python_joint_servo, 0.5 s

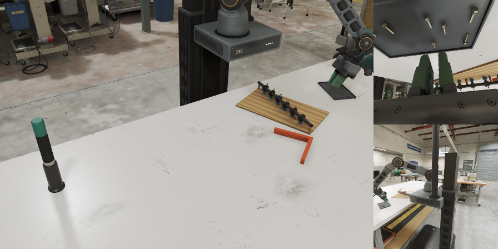R joints -31 63 76 -18 63 151, 498 208 45, -15 -41 -90, 95 -32 -1, 12. Torso joints 525. Base. Camera 1317 -970 732, -71 41 -57, 50 86 -1
arm.servo_j([-0.549, 1.093, 1.319, -0.313, 1.105, 2.628])
arm.gripper.move(0.012)
torso.move(0.525)
base.move(0.000, 0.000, 0.000)

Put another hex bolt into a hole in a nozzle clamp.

arm.servo_j([-0.556, 1.127, 1.293, -0.341, 1.130, 2.650])
